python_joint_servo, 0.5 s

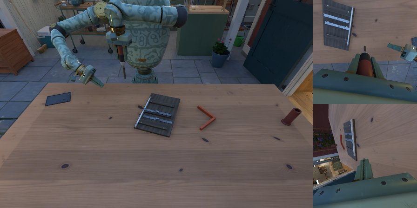R joints 50 72 -67 109 -72 45 -3, 439 -230 123, 21 77 -61, 5 -63 -78, 2. L joints 109 -1 -85 78 139 -118 -75, 456 -74 316, 1 -1 -100, -26 -96 0, 32. Torso joints 307. Base. Camera 1191 106 690, -72 0 -69, -1 100 1
right.servo_j([0.875, 1.260, -1.162, 1.903, -1.257, 0.789, -0.047])
right.gripper.move(0.002)
left.servo_j([1.907, -0.025, -1.492, 1.359, 2.431, -2.063, -1.313])
left.gripper.move(0.032)
torso.move(0.307)
base.move(0.000, 0.000, 0.000)

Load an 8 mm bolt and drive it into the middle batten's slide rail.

right.servo_j([0.726, 1.135, -1.028, 1.925, -1.145, 0.668, -0.733])
right.gripper.move(0.000)
left.servo_j([1.909, -0.025, -1.492, 1.359, 2.433, -2.064, -1.312])
left.gripper.move(0.022)
